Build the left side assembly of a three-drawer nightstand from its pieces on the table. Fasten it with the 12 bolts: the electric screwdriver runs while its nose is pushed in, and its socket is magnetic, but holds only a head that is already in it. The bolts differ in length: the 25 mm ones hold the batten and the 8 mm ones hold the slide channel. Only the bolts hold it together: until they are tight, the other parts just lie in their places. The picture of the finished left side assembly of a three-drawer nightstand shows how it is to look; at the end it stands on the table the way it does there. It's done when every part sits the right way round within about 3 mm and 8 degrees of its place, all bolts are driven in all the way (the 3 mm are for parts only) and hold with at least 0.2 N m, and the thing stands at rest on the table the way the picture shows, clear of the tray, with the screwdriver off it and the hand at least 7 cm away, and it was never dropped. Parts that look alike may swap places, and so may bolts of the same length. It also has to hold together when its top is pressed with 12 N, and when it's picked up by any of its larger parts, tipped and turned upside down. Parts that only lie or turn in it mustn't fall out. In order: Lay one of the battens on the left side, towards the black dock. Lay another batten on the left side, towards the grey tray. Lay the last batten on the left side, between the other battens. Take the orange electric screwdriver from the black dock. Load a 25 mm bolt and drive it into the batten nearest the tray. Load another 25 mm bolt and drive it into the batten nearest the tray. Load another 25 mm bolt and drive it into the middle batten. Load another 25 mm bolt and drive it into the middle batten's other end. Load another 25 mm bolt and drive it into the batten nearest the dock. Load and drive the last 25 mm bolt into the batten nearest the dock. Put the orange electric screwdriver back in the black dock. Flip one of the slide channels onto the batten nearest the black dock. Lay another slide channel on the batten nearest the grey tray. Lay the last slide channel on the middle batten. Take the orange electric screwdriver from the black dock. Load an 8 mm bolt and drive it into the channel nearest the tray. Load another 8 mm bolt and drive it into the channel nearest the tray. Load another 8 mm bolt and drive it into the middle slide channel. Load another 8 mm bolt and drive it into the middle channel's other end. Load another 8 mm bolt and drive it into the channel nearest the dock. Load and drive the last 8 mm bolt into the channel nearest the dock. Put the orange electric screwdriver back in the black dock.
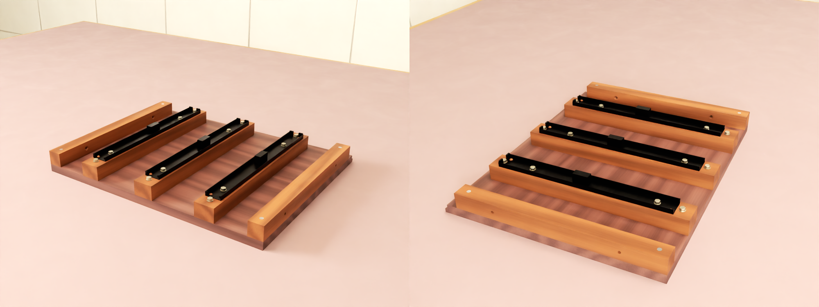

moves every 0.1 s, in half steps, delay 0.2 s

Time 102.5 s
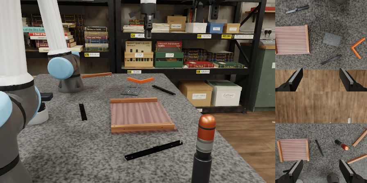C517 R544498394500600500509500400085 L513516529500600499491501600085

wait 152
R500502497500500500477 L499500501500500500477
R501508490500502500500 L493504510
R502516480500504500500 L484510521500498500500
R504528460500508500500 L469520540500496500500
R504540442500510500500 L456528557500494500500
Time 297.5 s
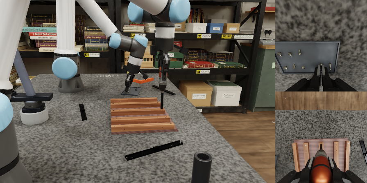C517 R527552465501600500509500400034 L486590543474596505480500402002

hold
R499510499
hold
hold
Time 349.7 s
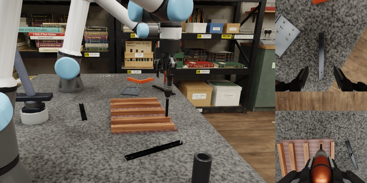C517 R529552445501600500509500400035 L539571555500600499586501552062

hold
R497510500
hold
hold
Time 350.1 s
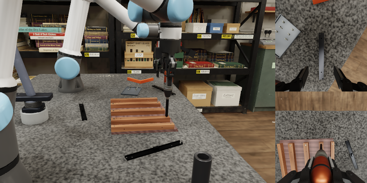C517 R529552445501600500509500400035 L539571555500600499586501552062

R499508499
hold
R499510499
hold
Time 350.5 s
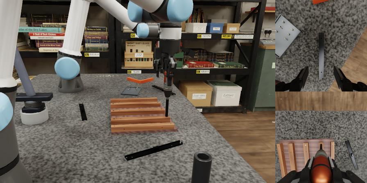C517 R529552445501600500509500400035 L539571555500600499586501552062

hold
hold
hold
hold
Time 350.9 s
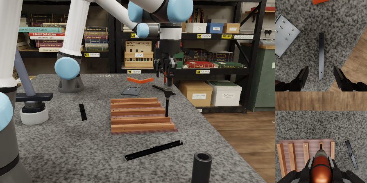C517 R529552445500600500509500400035 L539571555500600499586501552062

hold
R499510499
hold
hold
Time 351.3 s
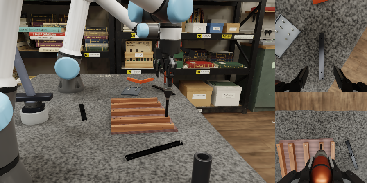C517 R529552445500600500509500400035 L539571555500600499586501552062

hold
hold
hold
hold
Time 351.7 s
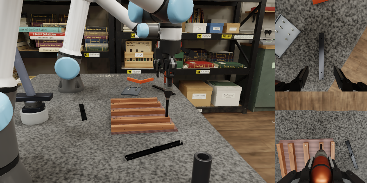C517 R530552445500600500509500400035 L539571555500600499586501552062

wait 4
R497508500
R500502500499494501500
R501492501499490501500
R500474500
R500460500
R500464500
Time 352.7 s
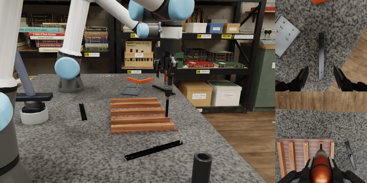C517 R530551445500600499513499401035 L539571555500600499586501552062

R500486500
hold
hold
R500498500
hold
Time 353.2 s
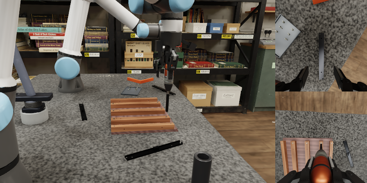C517 R530546445500600499513499401035 L539571555500600499586501552062

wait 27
R500494500
R500484497
R502472486
R503458464
R504448445
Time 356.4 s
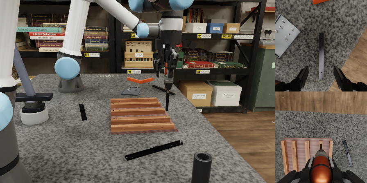C517 R530544444500600499513499401035 L539571555500600499586501552062

R504444430
R506448419500502500500
R506458413
R506470408499502501500
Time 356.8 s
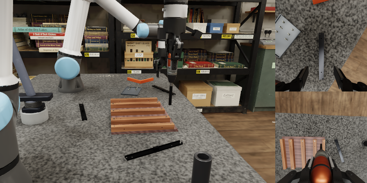C517 R531533431500600500513500401035 L539571555500600499586501552062

R507480403
R505488402497502500500
R505492402
R507492401
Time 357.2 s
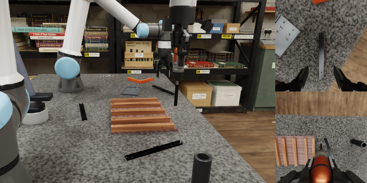C517 R532528411500600500512500401035 L539571555500600499586501552062

R509490400
R509490400499502501500
R509490400
R508490399
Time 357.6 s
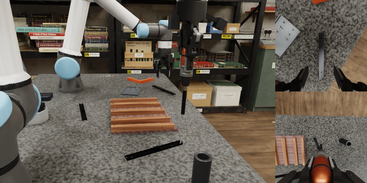C517 R534526390500600500511500401035 L539571555500600499586501552062

R505490402499502499500
R505492405
R505492405
R506496413
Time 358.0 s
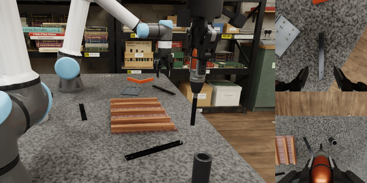C517 R535524369500600500510500400035 L539571555500600499586501552062

R505504432
R504514457497502500500
R502518480
R500516494
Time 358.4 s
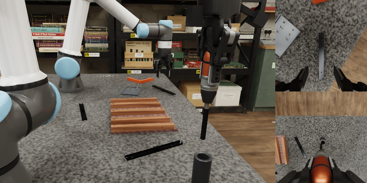C517 R536524353500600500510500400035 L539571555500600499586501552062

hold
hold
hold
hold
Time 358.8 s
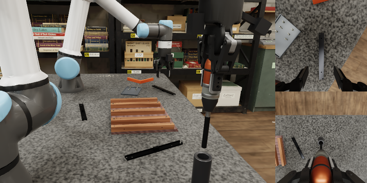C517 R537527351500600499509499400035 L539571555500600499586501552062

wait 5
R500502500
R500514500
R501528501
R503544500
R501556499
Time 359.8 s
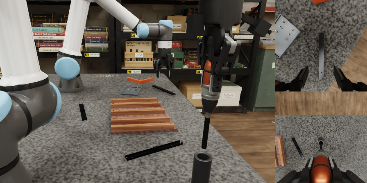C517 R537529351500600499509499400035 L539571555500600499586501552062

R500568500
R500572500
R499570501
R500562500
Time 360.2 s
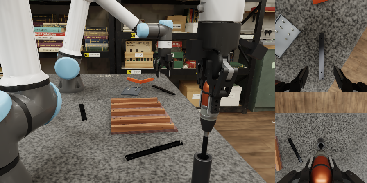C517 R537541351499600499509500400035 L539571555500600499586501552062

R500546500
R500528500
R499518501
R500512500
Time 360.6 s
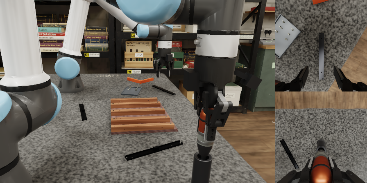C517 R537554351499600499509499400035 L539571555500600499586501552062

hold
R500502500500500500528
hold
hold
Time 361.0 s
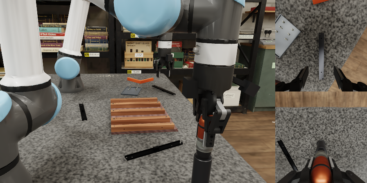C517 R537557351499600499509499400035 L539571555500600499586501552062

hold
hold
hold
hold
hold
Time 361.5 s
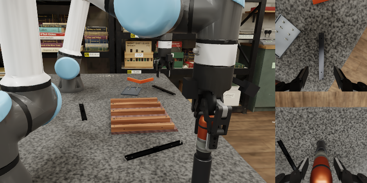C517 R537558351499600499509499400063 L539571555500600499586501552062

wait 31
L500500500501500499478
L503504494500500500500
L508512488
L516524477
L524536462
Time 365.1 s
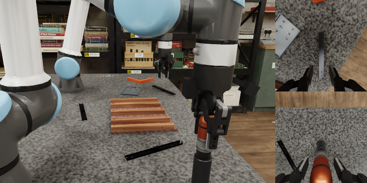C517 R537558351499600499509499400063 L539572554500600499586501552041

L526544453
L528550455
L521552465
L509548484
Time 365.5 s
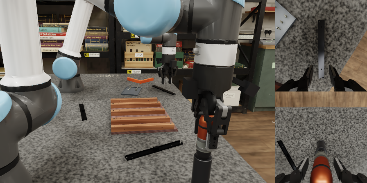C517 R537557351499600499509499400063 L544580546499600499586501552040

L501538496500498497500
L500524500
L500512500
L501502501500500500460
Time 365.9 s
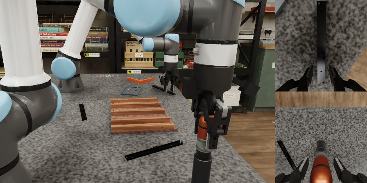C517 R537558351499600499509499400063 L546589542500600499585500552040

hold
L500500500
hold
hold
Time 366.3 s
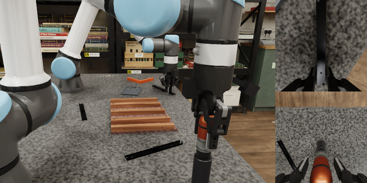C517 R537558351499600499509499400063 L547590542500600499585500552019

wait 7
R500496500 L500496500
R500486500 L500484500
R500468500 L499466499499500499500
R500442500 L498444490494496497500
R502422504504498501500 L497432473487486494500
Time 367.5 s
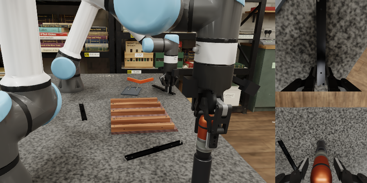C517 R537556351499600499509499400063 L546589542500600499585500552019

R501410517509498505500 L496430445473470489500
R500422538517496510500 L492440420458458486500
R503450571535490518500 L491446408448452488500
R504482593548486525500 L493450404444452490500
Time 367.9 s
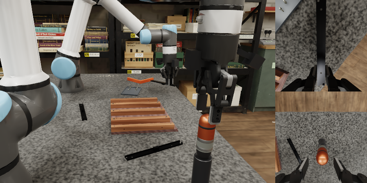C517 R537541352498600502510502400063 L546575536506599489578502562019

R505502605556484527500 L492454401439454493500
R504510606559484524486 L491458400438456497500
R502514607561486523500 L492460398436458502500
R502512607561488523500 L491458397435462503500
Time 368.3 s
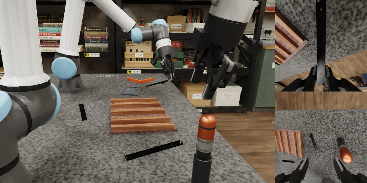C517 R537534370482594531516533407063 L544564516523588458553525581019

R505510605562488521500 L492458398432466506500
R505510605563490520500 L492458398430470509500
R505510602562492518500 L491460403430474512500
R505508599560494517500 L488460406431480513500
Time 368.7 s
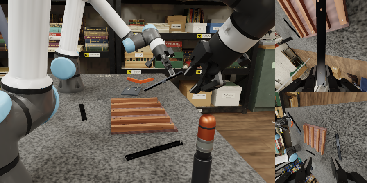C517 R538537393464569563516571431049 L543555494538563432528562573019

R507508596560496517500 L489462409431486513500
R507510593557496517500 L487464413433490515500
R502510593553498516500 L486468423440494513500
R493506594546500512500 L487474434448496510500
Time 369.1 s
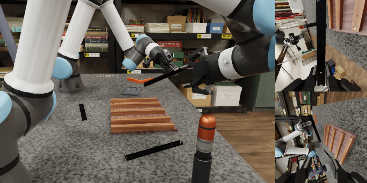C517 R538538414454532582508594468049 L541546474546531417510591540019

R484504580530500508500 L491484454462500506500
R477504561514500505500 L496490472475502504500
R479502541 L499496486
R486502525 L500500494
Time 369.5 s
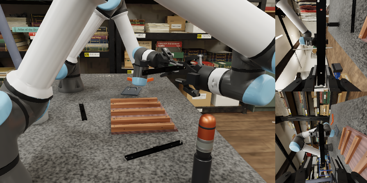C517 R537539434451502587500600497049 L538540460548505413501600505019

hold
L500500500
R500500500
hold
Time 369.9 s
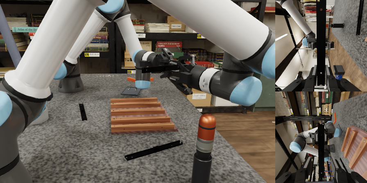C517 R534539440451500587499600500049 L538539458548500412500600500019

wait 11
R500500500500500500467
R497500506
R494502513500502500500
R488502522
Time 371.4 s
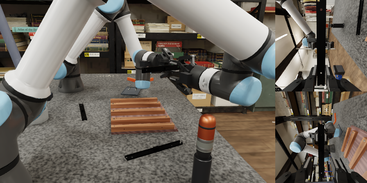C517 R533539440451500587499600500046 L538539458548500412500600500019

R484502529501504499500
R486500530
R490500520
R495500512
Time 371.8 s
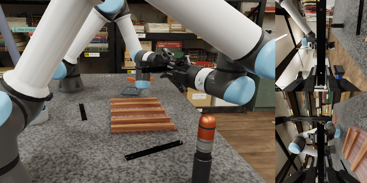C517 R531540444452500588500600500016 L538539458548500412500600500019

R499500504500500500484
R499500501
hold
hold
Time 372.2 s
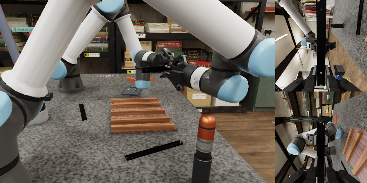C517 R530539447453500588500600501007 L538539458547501412500600501019

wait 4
L501498499497498500500
hold
hold
hold
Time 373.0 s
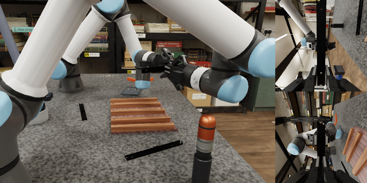C517 R530539447453500588500600501007 L538539458547500412500600500019

L500500500500500500525
hold
hold
hold
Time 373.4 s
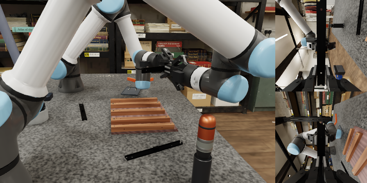C517 R530539447453500588500600501007 L538539458548500412500600500019

hold
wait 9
L499500504
L492500515
L482500532
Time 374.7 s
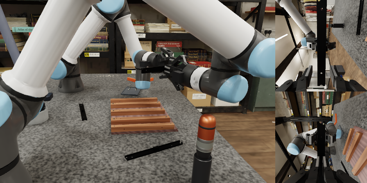C517 R530540447453500588500600500007 L538539458548500412500600500044

L468502550504500498500
R503500497496500499500 L447508552518500495500
R505500491489500498500 L427518539539502487500
R501506487476500494500 L415526520554506482500
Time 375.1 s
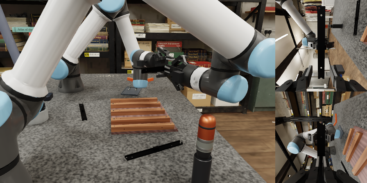C517 R530540447453500588500600500007 L534540465548501412501600501044

R492518485458502489500 L406532509563510479500
R478530488444504484500 L401536502567516480518
R469538496435506479500 L405536500567518483500
R459544501430508476500 L407534502567522483500
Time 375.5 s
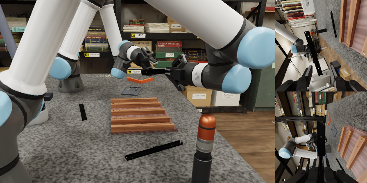C517 R529542444452516586504599484007 L516544470547524415515593534044

R456548501428512475500 L404534505569526484500
R455548499428514475500 L400534503569532487500
R456548498429514474500 L402534503566534490500
R456548495431514472500 L402532503563538493500
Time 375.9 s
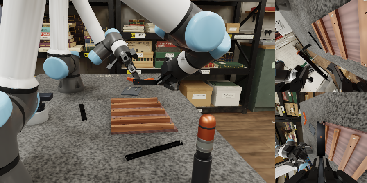C517 R521552444461561569515578439007 L496552471540556427535564568062

R456548495432516471500 L401532505562542497500
R459548495435516471500 L403530506559544500500
R462552498438514470500 L404530505557546503500
R470556497452512475500 L404532505554548506500
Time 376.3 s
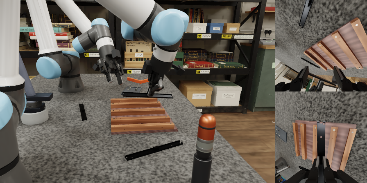C517 R512562443482593532518536408007 L475560471527582450560527575062

R483558498472506486500 L402532503550550510500
R493552499 L411530503545546513500
R497536500499500499500 L428524502536540514500
R497520500 L445518501526530513500
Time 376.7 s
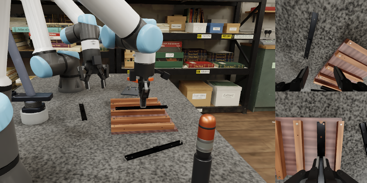C517 R506574442499600500513500401007 L454567472512597479584502555062

L465512500517518510500
L482508499510510507500
L493504499
hold
